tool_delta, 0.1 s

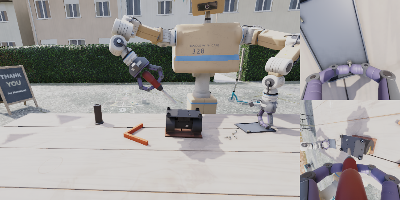R 30 138 683, 69 72 -2, -72 69 5, 23, tips 0 -20 130, 0 19 130. L 563 369 728, 1 100 5, 16 -5 99, 0, tips 0 8 126, 0 -8 125. Base. Camera 366, -1 28 96, 100 2 0

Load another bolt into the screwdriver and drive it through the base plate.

R500500499500500500485t500514491i500479488 L500503501498500500500t500492496i500514493 B500500500
